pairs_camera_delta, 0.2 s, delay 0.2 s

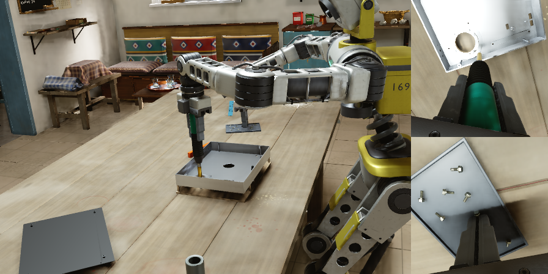R 171 -54 1942, 12 94 32, 36 -35 87, 2. L -26 -6 1322, 8 93 35, 56 25 -79, 31. Base. Camera 647, -7 -94 -34

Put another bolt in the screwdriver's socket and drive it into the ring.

R: position x=+0 y=+1 z=+0 grip=-2 | L: position x=-1 y=+0 z=+1 rotation rx=-0.6 ry=+0.0 rz=+0.1 grip=-31 | base forward=+0 left=+0 turn_left=+0.0
